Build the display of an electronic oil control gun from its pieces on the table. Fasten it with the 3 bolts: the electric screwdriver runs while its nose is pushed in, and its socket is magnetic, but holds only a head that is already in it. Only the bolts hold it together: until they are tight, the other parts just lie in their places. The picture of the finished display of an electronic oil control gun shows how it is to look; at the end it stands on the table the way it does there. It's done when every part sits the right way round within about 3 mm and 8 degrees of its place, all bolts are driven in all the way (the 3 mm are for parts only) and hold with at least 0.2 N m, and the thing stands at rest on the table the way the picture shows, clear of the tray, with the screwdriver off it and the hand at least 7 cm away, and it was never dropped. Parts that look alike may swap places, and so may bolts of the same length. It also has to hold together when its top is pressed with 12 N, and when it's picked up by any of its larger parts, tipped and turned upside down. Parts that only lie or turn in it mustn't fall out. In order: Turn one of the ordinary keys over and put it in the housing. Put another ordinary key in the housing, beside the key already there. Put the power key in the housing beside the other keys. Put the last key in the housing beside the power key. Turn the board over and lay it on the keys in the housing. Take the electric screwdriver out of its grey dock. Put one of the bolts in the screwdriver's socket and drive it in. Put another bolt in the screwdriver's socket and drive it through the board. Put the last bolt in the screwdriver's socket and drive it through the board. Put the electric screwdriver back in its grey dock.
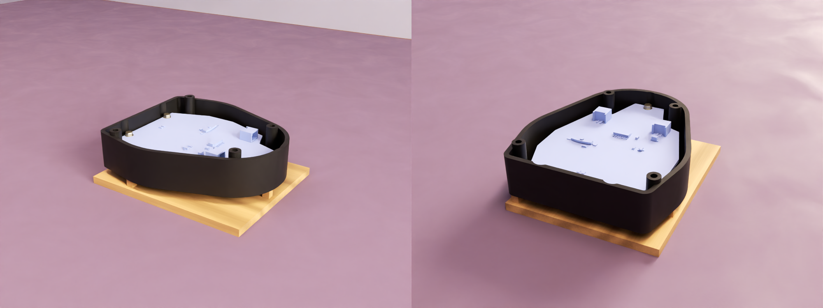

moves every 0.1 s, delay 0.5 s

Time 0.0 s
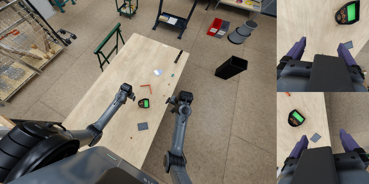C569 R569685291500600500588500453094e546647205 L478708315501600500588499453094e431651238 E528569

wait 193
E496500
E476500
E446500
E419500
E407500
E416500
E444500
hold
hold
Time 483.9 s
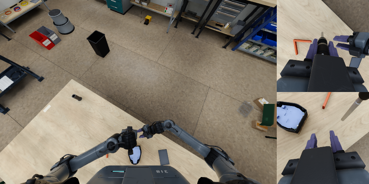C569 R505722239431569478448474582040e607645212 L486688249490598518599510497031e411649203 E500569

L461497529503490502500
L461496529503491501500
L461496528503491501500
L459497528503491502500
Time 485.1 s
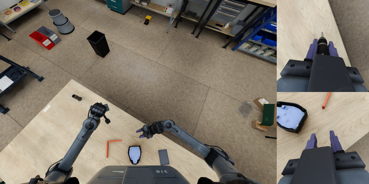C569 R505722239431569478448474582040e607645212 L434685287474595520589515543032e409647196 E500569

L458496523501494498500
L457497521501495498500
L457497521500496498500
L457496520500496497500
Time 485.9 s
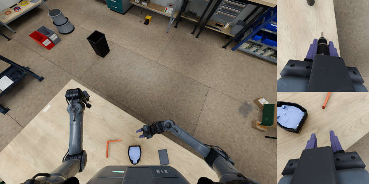C569 R505722239431569478448474582040e607645212 L397682307475595519579509560032e422652211 E500569

L457495516498499495500
L456495514498499495500
L459495513498499495500
L463495511498499496500
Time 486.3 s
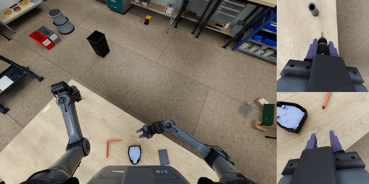C569 R505722239431569478448474582040e607645212 L378681316480597516576505565032e423651226 E500569

L471496509498500497500
L481497506498500498500
L491498503499500499500
L497499501
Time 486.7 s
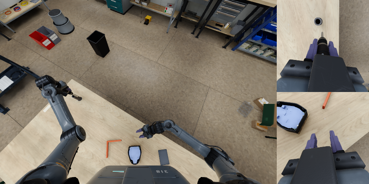C569 R505722239431569478448474582040e607645212 L358680322487598512575501567032e416643242 E500569

hold
hold
hold
hold
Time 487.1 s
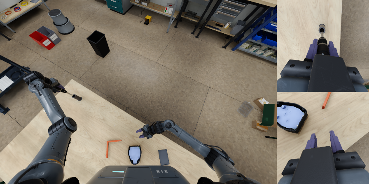C569 R505722239431569478448474582040e607645212 L346679326493599509574500567032e407633252 E500569

hold
hold
L499501500
L499504501
L499509501
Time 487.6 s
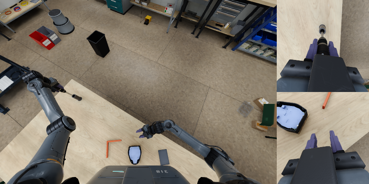C569 R505722239431569478448474582040e607645212 L345679326493599509574500567032e406632252 E500569

L499515501
L500522501
L500527501
L500529500
L500530500
L500528500
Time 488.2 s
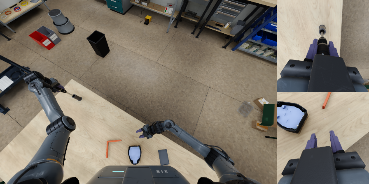C569 R505722239431569478448474582040e607645212 L345681327493599509574499567032e406632252 E500569

L500525501
L499520501
L499515500
L499511500
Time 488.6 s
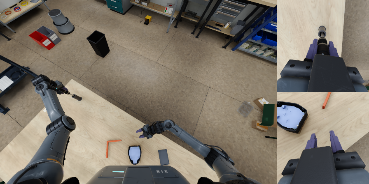C569 R505722239431569478448474582040e607645212 L345693327493599509574499567032e406632253 E500569

L500509500
L500505500
L500502500
L499501500
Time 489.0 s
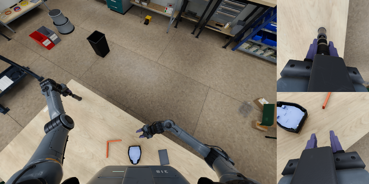C569 R505722239431569478448474582040e607645212 L345705327493599509574499567032e405630254 E500569

hold
hold
L500499501
hold
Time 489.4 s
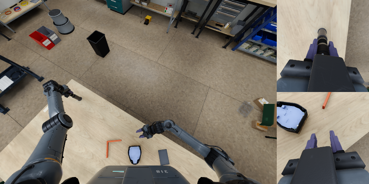C569 R505722239431569478448474582040e607645212 L345710327493599509574499567032e404628255 E500569

hold
hold
L499500501501500500528
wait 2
L500500501500500500500
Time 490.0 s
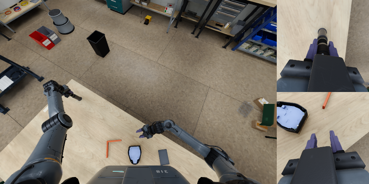C569 R505722239431569478448474582040e607645212 L345710327493599509574500567032e404628256 E500569

hold
hold
L500500499
L501499499
L503499497
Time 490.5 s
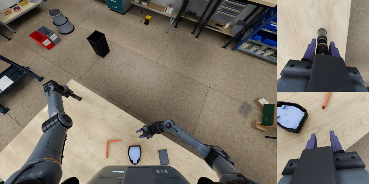C569 R505722239431569478448474582040e607645212 L344710327493599509574499567047e404628256 E500569

L506497494
L509494489
L514492483
L518490480
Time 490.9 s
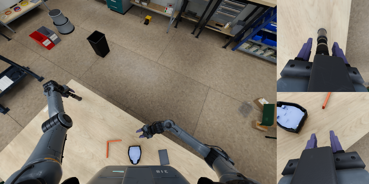C569 R505722239431569478448474582040e607645212 L344710327493599509574499567060e404628256 E500569

L519491480
L516492483
L511494488
L506496493
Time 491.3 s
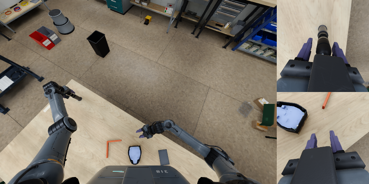C569 R505722239431569478448474582040e607645212 L348708323493599509574499567060e408634251 E500569

hold
hold
hold
hold
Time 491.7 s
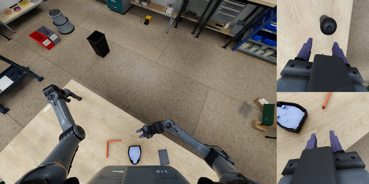C569 R505722239431569478448474582040e607645212 L355704315493599509574499567060e416643241 E500569

hold
hold
hold
hold
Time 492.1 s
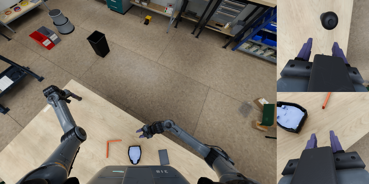C569 R505722239431569478448474582040e607645212 L356703314493599509574499567060e418645239 E500569

hold
hold
hold
hold
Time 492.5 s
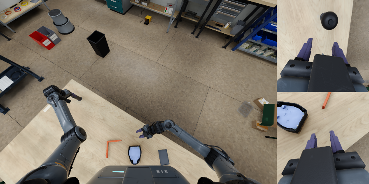C569 R505722239431569478448474582040e607645212 L356703314493599509574499567060e418645239 E500569

hold
hold
hold
hold
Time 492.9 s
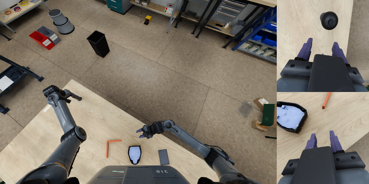C569 R505722239431569478448474582040e607645212 L356703314493599509574499567060e418645239 E500569

done
